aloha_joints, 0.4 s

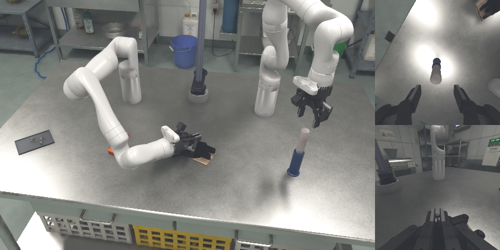R joints -3 83 -43 72 -20 77 126, 385 36 73, -74 63 -24, 65 76 -3, 8. L joints 31 22 65 98 -21 73 91, 445 432 273, 0 0 -100, -80 -60 0, 62. Camera 1390 157 978, -76 -12 -64, -15 99 0
[0.549, 0.383, 1.132, 1.710, -0.359, 1.278, 1.582, 0.73, -0.055, 1.440, -0.759, 1.248, -0.347, 1.347, 2.206, 0.10]

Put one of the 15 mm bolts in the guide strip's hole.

[0.550, 0.383, 1.132, 1.710, -0.359, 1.278, 1.582, 0.73, -0.052, 1.454, -0.756, 1.240, -0.343, 1.346, 2.212, 0.00]
